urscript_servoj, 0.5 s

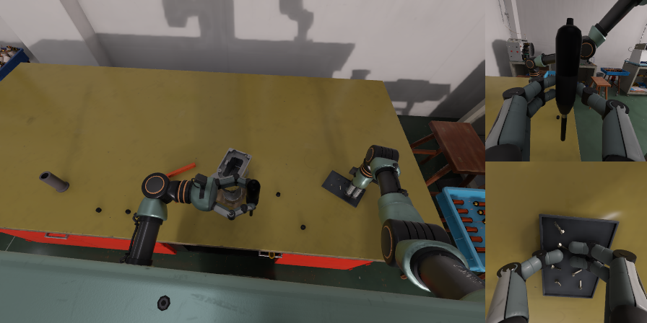R joints 28 16 46 14 -76 -165, 538 -390 2, 0 0 -100, -90 43 0, 8, tips 0 -13 129, 12 12 130, -12 12 130. L joints -14 1 111 91 -90 7, 340 8 290, -1 -100 0, -100 1 0, 26, tips 0 22 146, 12 -21 146, -12 -21 146. Torso joints 811. Base. Camera 122 6 799, 54 5 -84, 10 -100 0
servoj([0.4971, 0.2741, 0.8012, 0.2427, -1.3204, -2.8885]) # right
rq_move(239) # right
set_thumb([0.000, -0.013, 0.129]) # right
set_index([0.012, 0.012, 0.130]) # right
set_middle([-0.012, 0.012, 0.130]) # right
servoj([-0.2395, 0.0220, 1.9317, 1.5907, -1.5703, 0.1236]) # left
rq_move(202) # left
set_thumb([0.000, 0.022, 0.146]) # left
set_index([0.012, -0.021, 0.146]) # left
set_middle([-0.012, -0.021, 0.146]) # left
set_torso([0.811])
set_base([0.000, 0.000, 0.0000])

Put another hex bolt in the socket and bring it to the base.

servoj([0.5032, 0.2735, 0.7835, 0.2427, -1.3100, -2.8933]) # right
rq_move(255) # right
set_thumb([0.000, -0.007, 0.129]) # right
set_index([0.012, 0.005, 0.130]) # right
set_middle([-0.012, 0.005, 0.130]) # right
servoj([-0.2380, 0.0211, 1.9317, 1.5899, -1.5710, 0.1253]) # left
rq_move(233) # left
set_thumb([0.000, -0.002, 0.136]) # left
set_index([0.012, -0.001, 0.138]) # left
set_middle([-0.012, -0.001, 0.139]) # left
